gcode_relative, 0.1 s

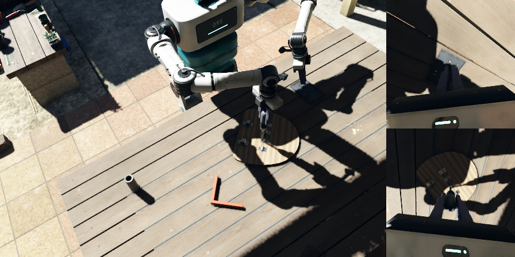R 514 -20 182, 0 0 -100, 100 -1 0, 31. L 362 355 41, 19 15 -97, -62 78 0, 8. Base. Camera 1113 -584 1287, -54 21 -81, 51 85 -12

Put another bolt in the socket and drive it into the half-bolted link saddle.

T1 G91 G1 X0.0 Y0.0 Z0.0 A0.0 B0.0 C0.0 S21.8
T2 G91 G1 X0.0 Y0.0 Z0.0 A0.0 B0.0 C0.0 S9.2
